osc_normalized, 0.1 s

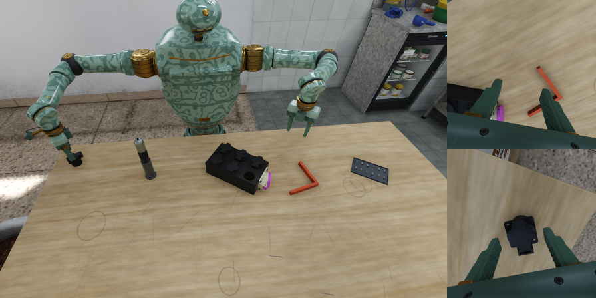R 348 -595 70, 0 0 -100, -86 -51 0, 65. L 439 369 179, 0 0 -100, 61 80 1, 58. Base. Camera 1097 -21 797, -69 9 -72, 12 99 1

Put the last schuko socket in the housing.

[-0.003, 0.003, -0.009, 0.000, 0.000, 0.000, -0.18, 0.000, 0.000, 0.000, 0.000, 0.000, 0.000, -0.06, 0.000, 0.000, 0.000]
